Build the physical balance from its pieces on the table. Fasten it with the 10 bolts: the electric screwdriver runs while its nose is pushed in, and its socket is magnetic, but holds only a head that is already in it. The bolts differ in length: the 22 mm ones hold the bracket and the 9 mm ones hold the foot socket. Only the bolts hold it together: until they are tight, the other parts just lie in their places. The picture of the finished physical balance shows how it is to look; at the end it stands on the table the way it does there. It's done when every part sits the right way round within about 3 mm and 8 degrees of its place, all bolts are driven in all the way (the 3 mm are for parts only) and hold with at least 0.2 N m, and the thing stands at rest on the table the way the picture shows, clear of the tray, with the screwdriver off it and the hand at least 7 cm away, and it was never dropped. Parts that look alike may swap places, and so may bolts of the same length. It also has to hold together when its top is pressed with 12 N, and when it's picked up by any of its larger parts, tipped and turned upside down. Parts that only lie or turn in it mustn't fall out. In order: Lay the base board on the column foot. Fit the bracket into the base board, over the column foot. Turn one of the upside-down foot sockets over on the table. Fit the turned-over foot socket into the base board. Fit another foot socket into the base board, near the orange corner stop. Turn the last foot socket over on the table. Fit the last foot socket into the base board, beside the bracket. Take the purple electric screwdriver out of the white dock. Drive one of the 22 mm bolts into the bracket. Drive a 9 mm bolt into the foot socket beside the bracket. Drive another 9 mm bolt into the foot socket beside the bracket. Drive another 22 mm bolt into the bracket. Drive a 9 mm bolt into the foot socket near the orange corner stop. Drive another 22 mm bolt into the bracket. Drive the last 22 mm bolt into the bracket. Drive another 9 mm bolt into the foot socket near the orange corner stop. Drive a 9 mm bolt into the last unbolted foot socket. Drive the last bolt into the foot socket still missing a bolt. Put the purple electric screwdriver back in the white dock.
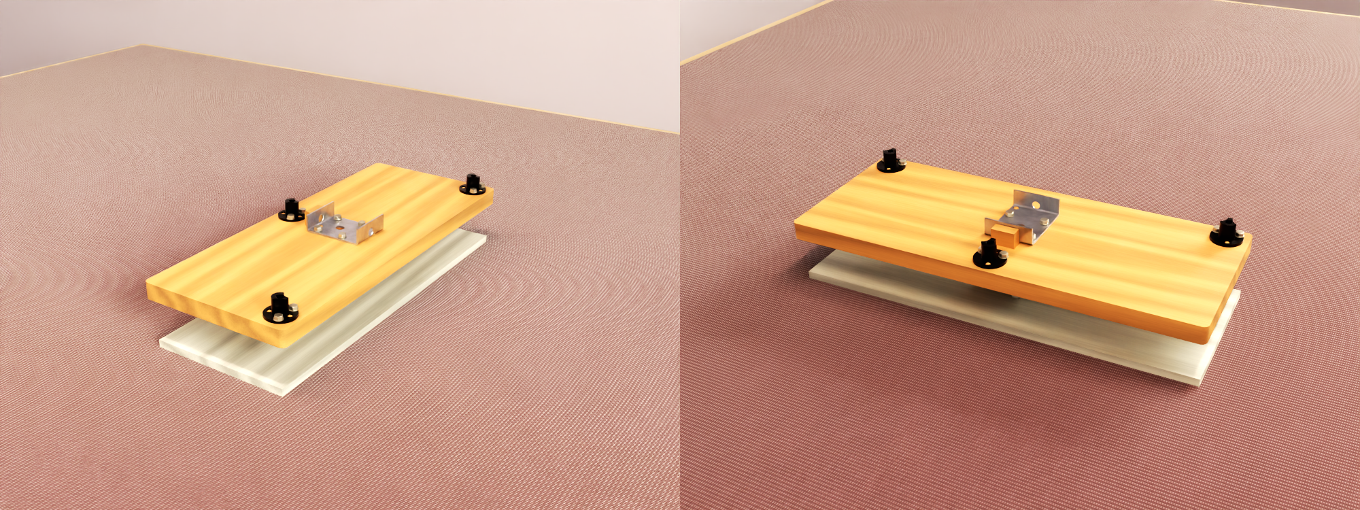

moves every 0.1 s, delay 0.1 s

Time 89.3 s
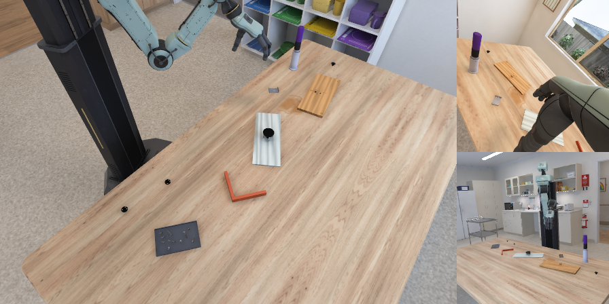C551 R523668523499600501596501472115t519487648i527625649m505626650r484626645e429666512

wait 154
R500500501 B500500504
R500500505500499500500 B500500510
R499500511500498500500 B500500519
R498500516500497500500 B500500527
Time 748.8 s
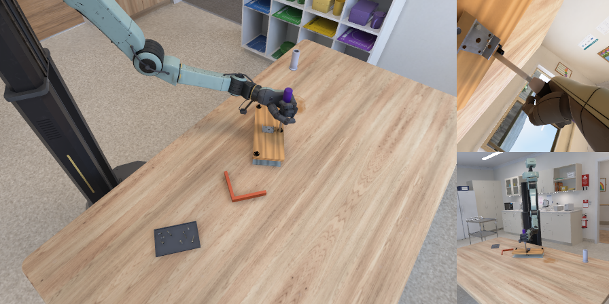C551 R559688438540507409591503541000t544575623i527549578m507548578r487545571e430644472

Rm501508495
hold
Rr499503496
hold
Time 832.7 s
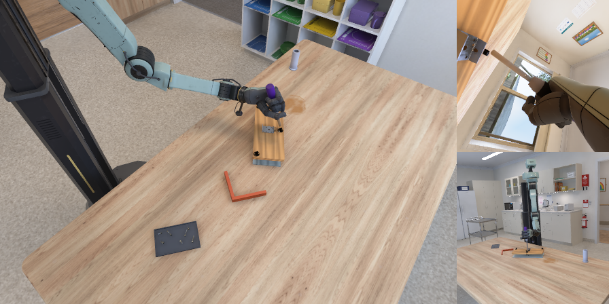C551 R548683441539499408588473538000t544576623i527549577m507548577r486545571e420651473

Rm501507496
hold
hold
hold
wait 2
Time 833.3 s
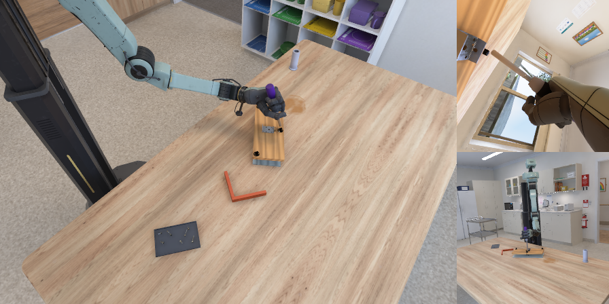C551 R548683441539499408588473538000t544576623i527549577m507548577r487545571e420651473

hold
Rm499507496r500502497
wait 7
Rm500507495
hold
hold
Rr500502498
hold
hold
hold
hold
hold
Ri501508494m500508496
hold
hold
Ri501507493
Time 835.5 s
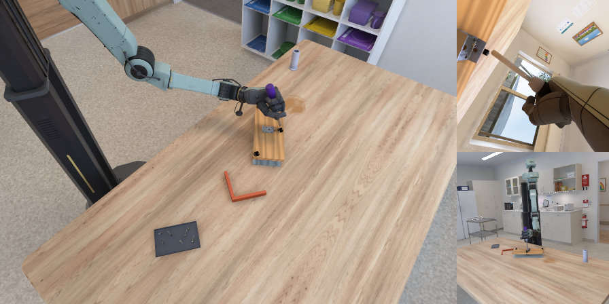C551 R548683441539499408588473538000t544576623i527549578m507548577r487545571e420650473

Rr500501497
hold
hold
Rm500507495
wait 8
Ri500507492
hold
hold
R499500499501500500500r499502498
R496499490507502499500
R492497477514505498500
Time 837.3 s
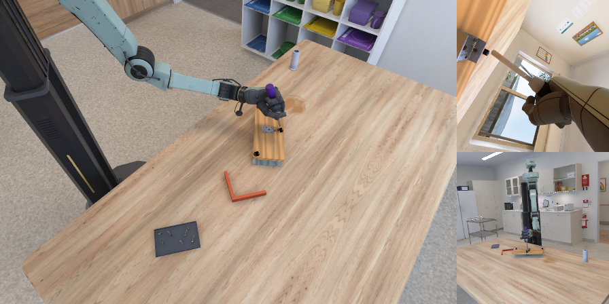C551 R547684440539500408589473538000t544576623i527549577m507548577r486545571e419651472

R489497471518507498500i501507493
R488501471518507497500
R488506473518507497500
R488513476518508497500r500502497
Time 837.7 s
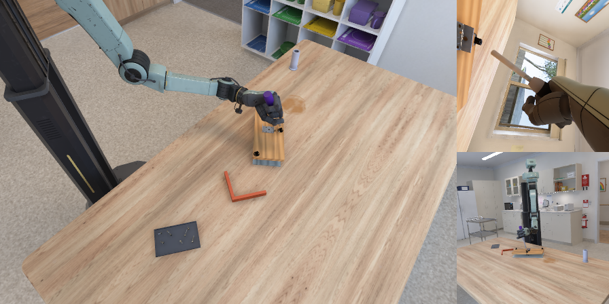C551 R542685428530522407590462520000t544576623i527549577m507548577r486545571e414653469

R487516477517508496500
R487515478517508495500m500507496
R486515479517508495500
R486515480517508495500
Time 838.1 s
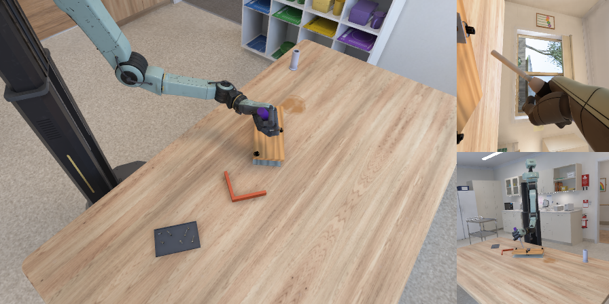C551 R537693418522544413589454498000t544576623i527549577m507548577r486545571e412653467

R486515481517508495500r500502498
R486515483516508495500
R486515484516508494500
R487514485516509494500
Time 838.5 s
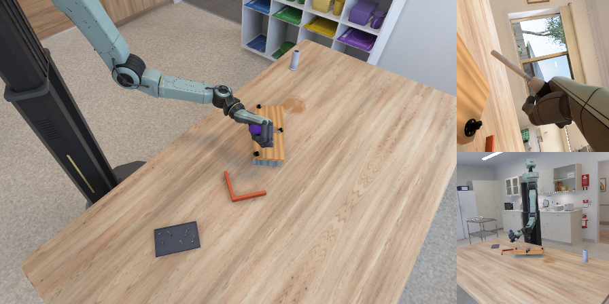C551 R530701410516563424583450476000t544576623i527549578m507548577r487545571e410654465

R488513486516509494500
R488512488516509493500r501502497
R488512489515509493500
R488511490515509493500
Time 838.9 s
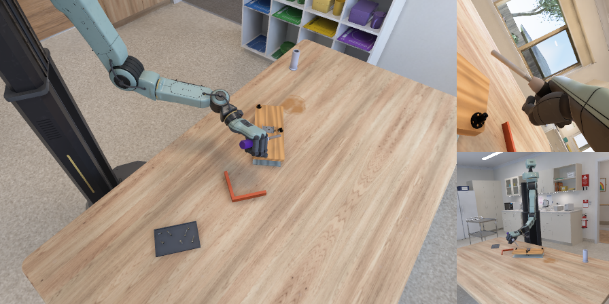C551 R525708405514578439573451453000t544576623i527549578m507548577r487545571e409654463

R488510490515509493500
R487510490515510493500
R488509491515510492500r499502497
R489508492514509492500
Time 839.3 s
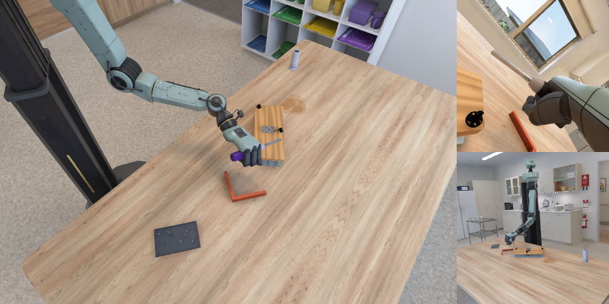C551 R519714401516589457559457432000t544576623i527549578m507548577r487545571e407655462

R490508493514509492500
R490507493513510492500
R491505493513511492500
R491505494513510492500
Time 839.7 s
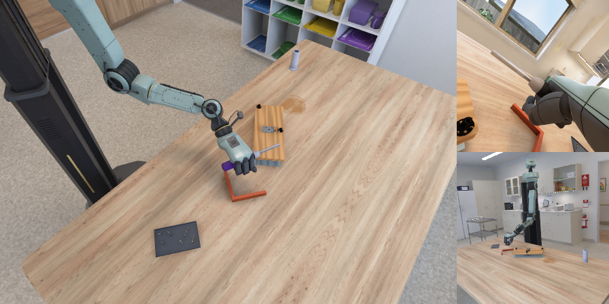C551 R515717398522594473543466416000t544576623i527549578m507548577r487545571e405655461

R491504494513510491500
R490504494513510491500
R492503495513510491500
R493503495512511491500
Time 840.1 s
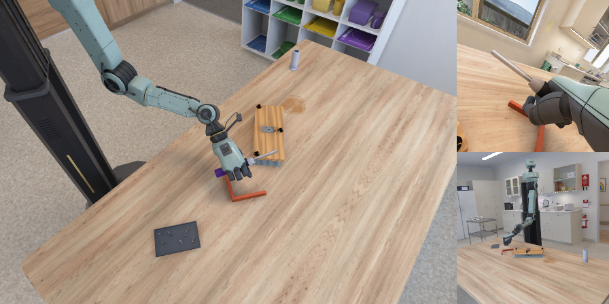C551 R512720396532594488525480405000t544576623i527549578m507548577r487545571e402656460

R493502495512511492500
R493502495512510492500
R493501494512510491500
R493500495512511491500
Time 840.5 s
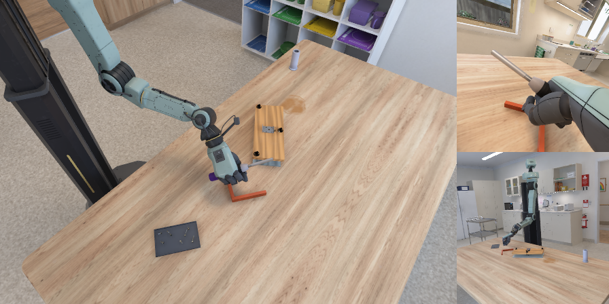C551 R510721395544590500507496400000t544576623i527549578m507548577r487545571e401656459

R494499495512511491500
R494499495512511491500
R494498494511511491500
R495497494511511491500
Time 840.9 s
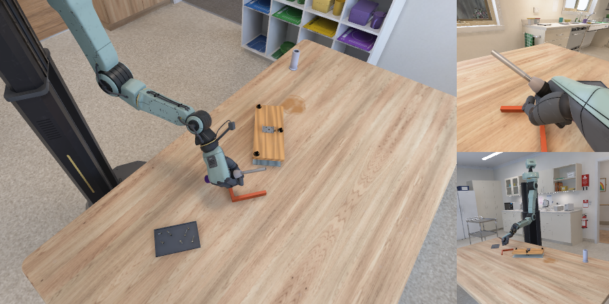C551 R508721393557582507491515402000t544576623i527549578m507548577r487545571e399656458

R495496493511511491500
R494496494511511491500
R494496494511511490500
R495495493511511490500
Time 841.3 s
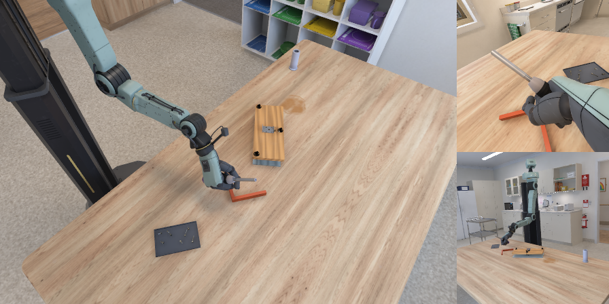C551 R506719390570571510478535409000t544576623i527549578m507548577r487545571e397657458

R495495493511511491500
R495495493511511491500
R494495492510511491500
R494494492510511490500
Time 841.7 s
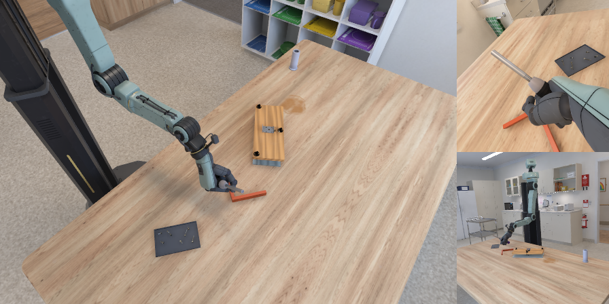C551 R505717387582557508470554421000t544576623i527549578m507548577r487545571e395657458

R494494492511511490500m499507496
R494495492511511491500
R494495491510512491500
R494495491510512490500
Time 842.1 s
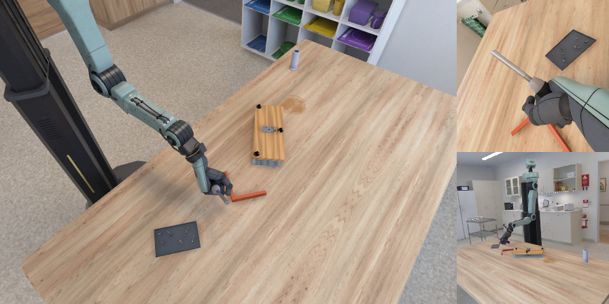C551 R503714382590543501467571438000t544576623i527549578m506548577r487545571e393657458

R493496490510511490500
R493496490510511490500
R493496490511511490500m500507495
R493495490511511490500i501507492
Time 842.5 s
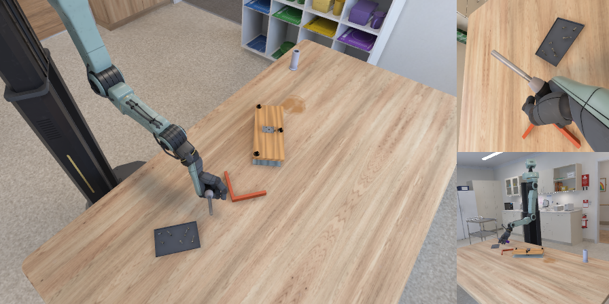C551 R500711378595528490470585456000t544576623i527549578m506548577r487545571e391657458

R493495489510511490500
R492496489510511490500
R491496489510511490500m501507496
R492494489510511490500r500502498
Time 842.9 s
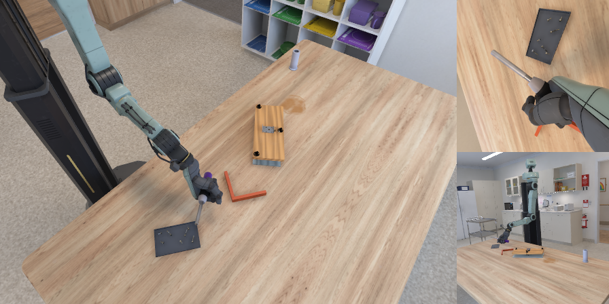C551 R497709372596515477479595476000t544576623i527549577m507548577r487545571e390658458

R491494488510511490500
R490494488510511490500
R489494488510511489500
R489493488510511489500
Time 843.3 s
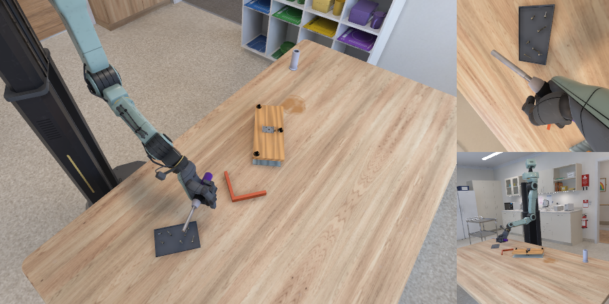C551 R493706366592504462493600494000t544576623i527549577m507548577r487545571e389658458

R489494488510511489500
R489494488510510489500m499507496
R488495488510510489500
R487494488510511489500
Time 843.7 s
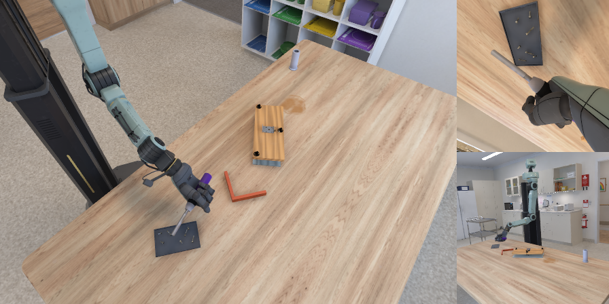C551 R488703360585496447511599509000t544576623i527549577m507548577r487545571e387658459

R487494488510511488500
R487493487510510488500
R486494487510510488500
R485494488509510488500r500501497
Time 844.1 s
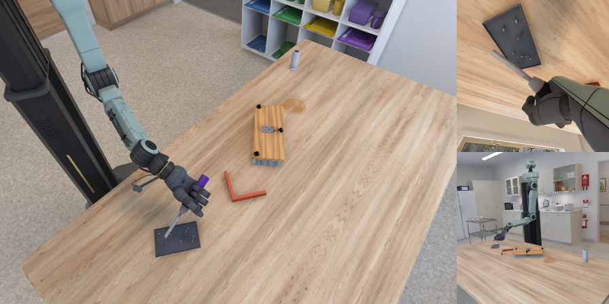C551 R482700353574490433532593521000t544576623i527549577m507548577r487545571e386658459

R484494489509510488500
R484494489510510488500i501507493m500507495
R483494488510510487500
R483494488509510487500
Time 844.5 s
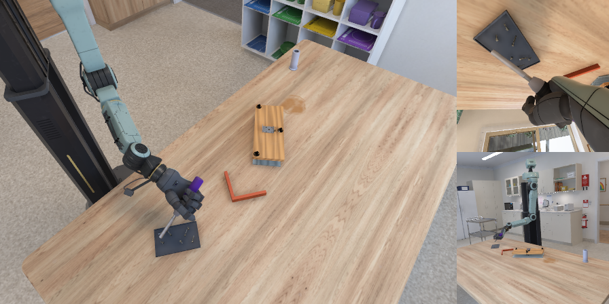C551 R474698348560488421552581528000t544576623i527549577m507548577r487545570e385658460

R482494488509510487500
R482493488509510487500
R482494489509510487500r500502498
R482494489509509486500
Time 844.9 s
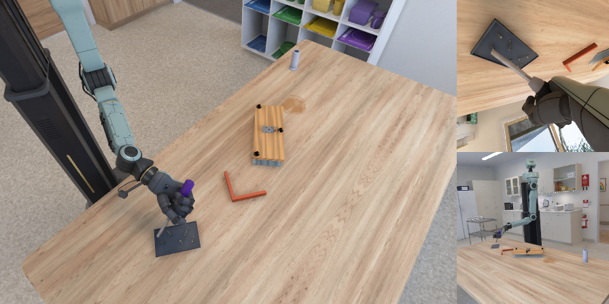C551 R466695342545489411571564528000t544576623i527549577m507548577r487545570e384658461

R481495489509509486500
R481495490508509487500
R487496494505506491500
hold
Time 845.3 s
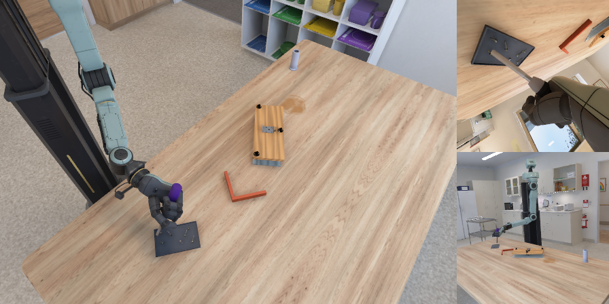C551 R457693337531493405586544525000t544576623i527549577m507548577r487545571e383658461

Rm501508496
R501500501501500500500
R500500500
hold
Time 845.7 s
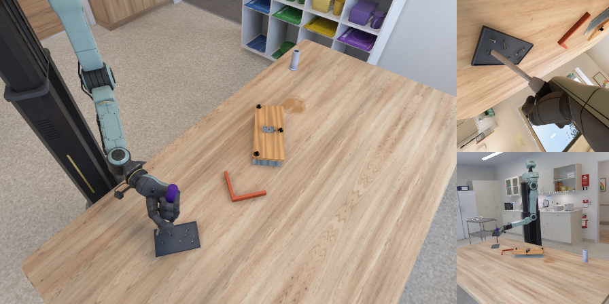C551 R457693337530493405587543524000t544576623i527549578m508548577r487545571e383658461

hold
Rm499507496
R498499499502501498500
R491498495505504493500i500507492
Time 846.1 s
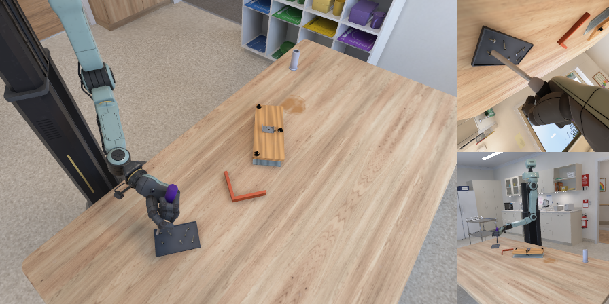C551 R456693336529494405588542524000t544576623i527549578m507548577r487545571e383658461

R483497492507507488500
R480498491508509486500
R479499491508509485500
R478500492508509485500m500507495r499502498
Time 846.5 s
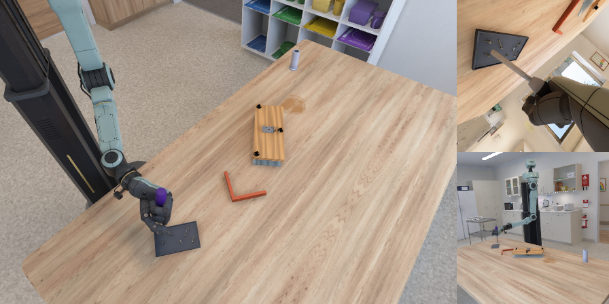C551 R448692332517500401597520517000t544576623i527549578m507548577r487545571e382658462

R479503493507508486500
R486508495505505490500
R494511498
R499507500501501499500
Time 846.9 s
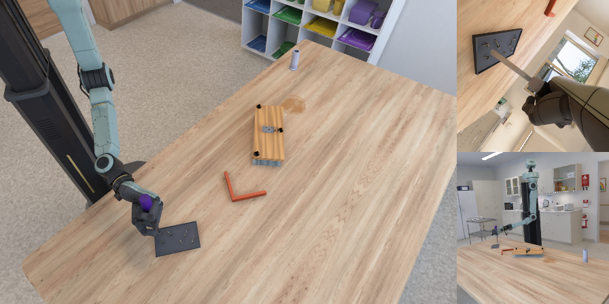C551 R441696330510505401599505510000t544576623i527549577m507548577r486545571e382658461

R500502500i501507493
Rr500502497
hold
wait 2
Rm500507496
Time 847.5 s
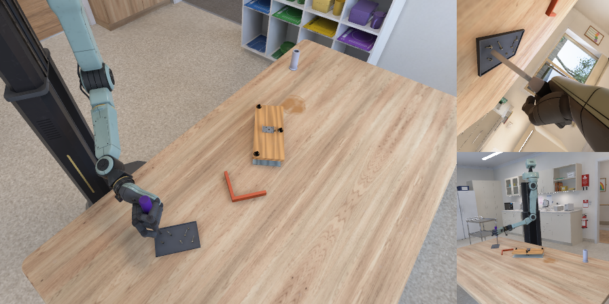C551 R441696330509505401599505509000t544576623i527549578m507548577r486545571e382658461

Rr500502498
hold
hold
hold
hold
Rr501501497
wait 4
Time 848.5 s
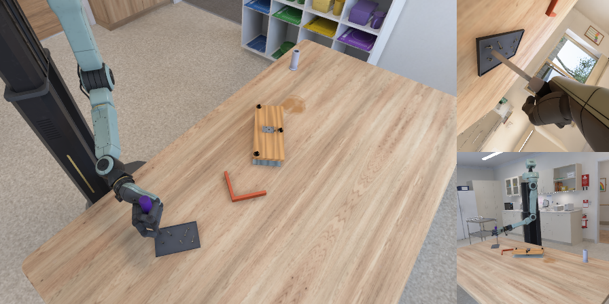C551 R441696330509505401599505509000t544576623i527549578m507548577r487545571e382658461

Rr499502498
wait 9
Rm500507495
Rr500502497
hold
hold
hold
hold
hold
hold
hold
Rm500507496
hold
hold
hold
hold
R500500501501501500500
R499501502501506500500
R499502504501510500500
R499503504501507500500r500502498
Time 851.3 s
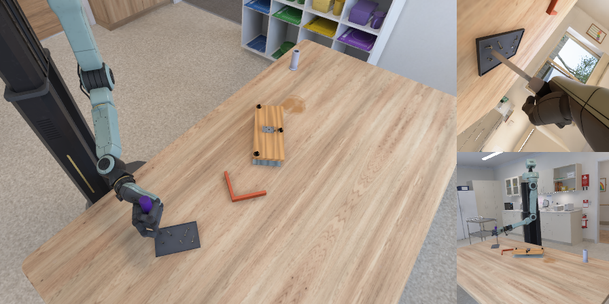C551 R440696330503506400600505503000t544576623i527549578m507548577r487545571e382658463

R500504503
R500504500
R501505498
R509503495500494500500
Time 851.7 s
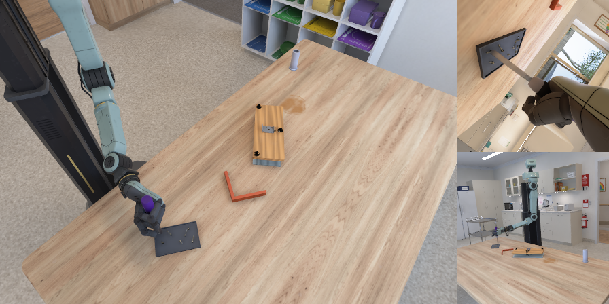C551 R440698330499506400600505499000t544576623i527549578m507548577r487545571e382658463

R517503493500487500500
R520503491500484500500
R521502491500484500500
R519502491500484500500
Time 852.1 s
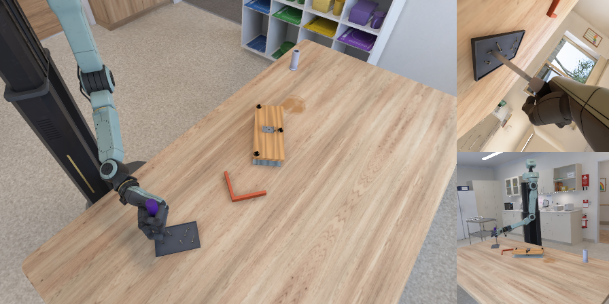C551 R448699327518506402598505518000t544576623i527549578m507548577r487545571e385657453

R516501492500484499500
R511501492500484499500
R507501491500485500500
R502502489499486500500
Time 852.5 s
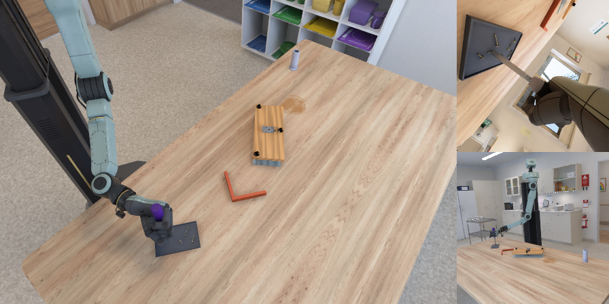C551 R455699324540506409591504540000t544576623i527549578m507548577r487545571e387654439

R499502489499486500500r500502497
R497502489499486500500
R496502489499487500500
R496501490499489500500
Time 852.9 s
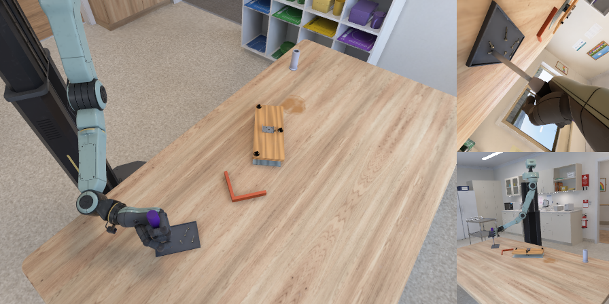C551 R456699320558506419581503558000t544576623i527549578m507548577r487545571e387647420

R496502492499491500500e499479461
R497500494499493500500
R497497497m500507495
R500495502498498502500
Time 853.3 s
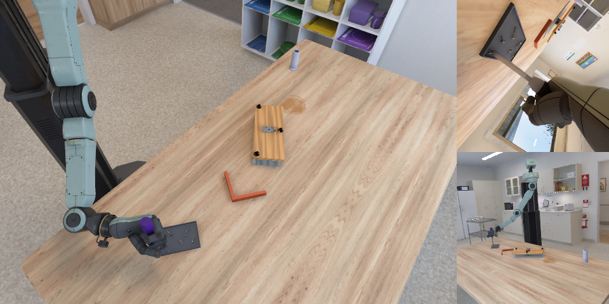C551 R455698317567505426574503567000t544576623i527549578m507548577r487545571e386640409

R503495506497497503500
R508495509495495505500r499502497
R513497514492492509500
R517500516490490511500
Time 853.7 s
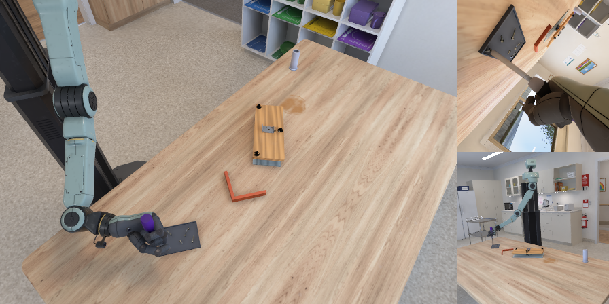C551 R457697321571505430569512571000t544576623i527549578m507548577r486545571e387644414

R518503517491490512500
R518504517492490513500
R517506517492490513500
R517508517492490513500
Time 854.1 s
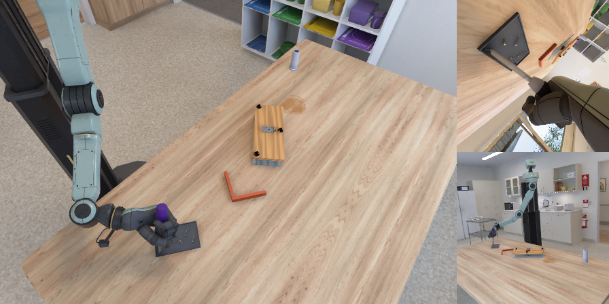C551 R466699329580509441553535577000t544576623i527549578m507548577r486545571e390646419

R517509517493490514500
R516511517494490515500
R514512516494491515500
R513513515494492515500r500502498
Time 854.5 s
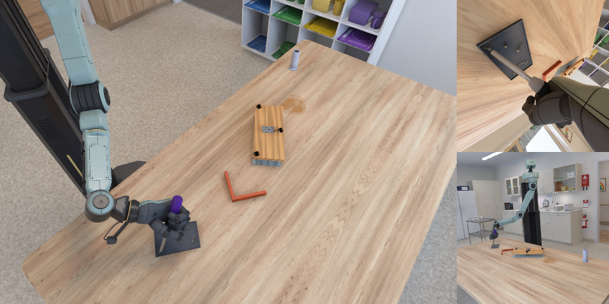C551 R473704337585520451532553578000t544576623i527549578m507548577r486545571e394647422

R512515514495492516500
R511516513495492516500
R510517512495492516500i501507492
R510518511495493517500r500501497
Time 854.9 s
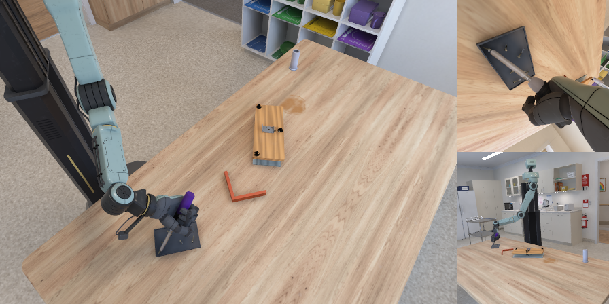C551 R478712343584535459509565575000t544576623i527549578m507548577r486545571e399647423

R509518511496494518500m499507496
R507519511496494518500
R505521509496495518500
R503517507497496514500
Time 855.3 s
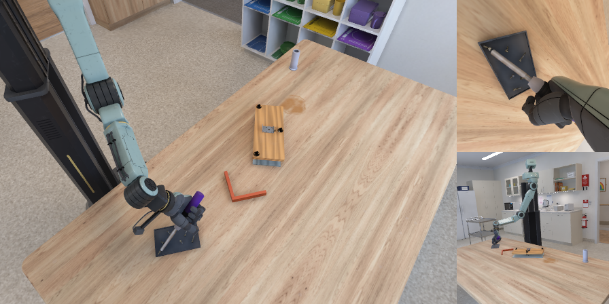C551 R481722348577553464484570569000t544576623i527549577m507548577r487545570e406645423

R501507504499498508500m500507496
R499501501
Rr501502498
hold
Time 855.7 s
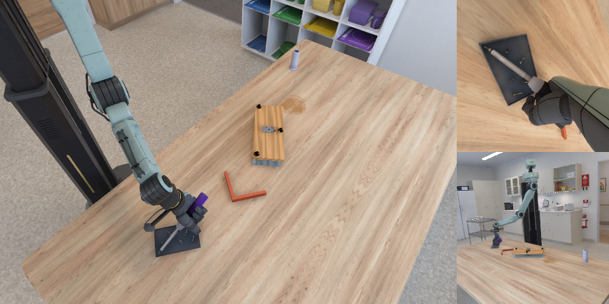C551 R481726349572559465475570567000t544576623i527549577m507548577r487545570e408645423

hold
Ri501507493
hold
Rr499501498
hold
R500499501500500501500
Rm500507495
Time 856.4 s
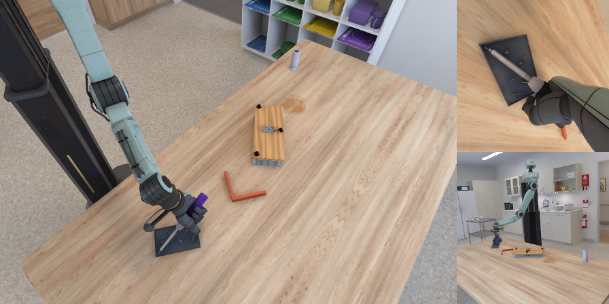C551 R481726349572559465475570567000t544576623i527549578m507548577r487545571e408645423

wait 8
Rm501507496
hold
hold
hold
hold
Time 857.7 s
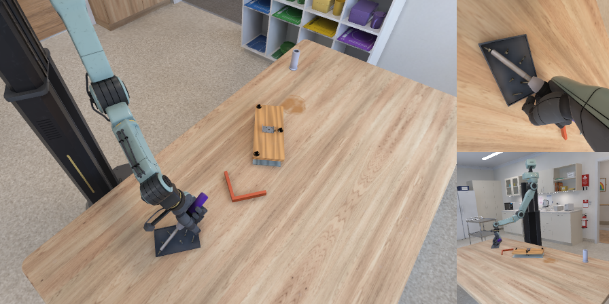C551 R481726350572560465475570567000t544576623i527549577m507548577r487545571e408645423

Rm499507495
hold
Ri500507492
hold
Rr500502497
hold
hold
hold
Ri501507493m500507496
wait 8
R499500501500499500500
R496502506500495501500
R493504510500491501500
R493504511500490501500
